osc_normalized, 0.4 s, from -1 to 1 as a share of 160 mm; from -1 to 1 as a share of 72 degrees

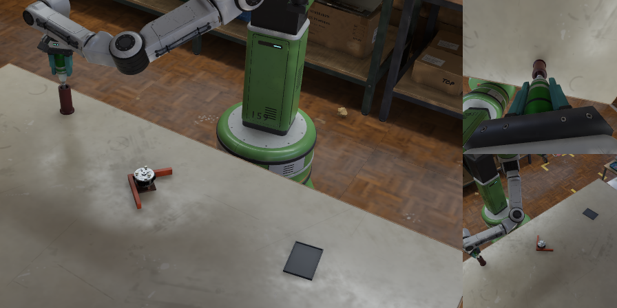R 485 -534 157, 0 0 -100, 24 -97 0, 37. Base. Camera 2048 590 1349, -74 -25 -63, -36 93 5

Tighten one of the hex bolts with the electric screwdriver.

[0.016, 0.026, 0.292, 0.000, 0.001, 0.007, 0.42, 0.000, 0.000, 0.000]
